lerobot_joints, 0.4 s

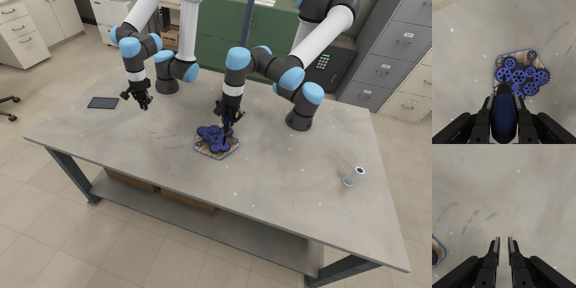R joints -8 -12 131 118 90 5, 429 -340 151, 0 0 -100, -24 -97 0, 14. L joints 28 3 109 113 90 8, 428 74 201, 0 -1 -100, -34 -94 1, 30. Camera 1088 195 796, -65 -16 -75, -32 95 7
{"right_j1.pos": -8.4, "right_j2.pos": -12.3, "right_j3.pos": 130.8, "right_j4.pos": 118.4, "right_j5.pos": 90.1, "right_j6.pos": 5.4, "right_grip.pos": 16, "left_j1.pos": 27.7, "left_j2.pos": 2.8, "left_j3.pos": 109.4, "left_j4.pos": 112.9, "left_j5.pos": 89.6, "left_j6.pos": 7.7, "left_grip.pos": 35}

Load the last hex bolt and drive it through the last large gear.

{"right_j1.pos": -8.4, "right_j2.pos": -12.3, "right_j3.pos": 130.8, "right_j4.pos": 118.4, "right_j5.pos": 90.1, "right_j6.pos": 5.4, "right_grip.pos": 16, "left_j1.pos": 27.7, "left_j2.pos": 2.9, "left_j3.pos": 109.9, "left_j4.pos": 113.6, "left_j5.pos": 89.6, "left_j6.pos": 7.7, "left_grip.pos": 23}
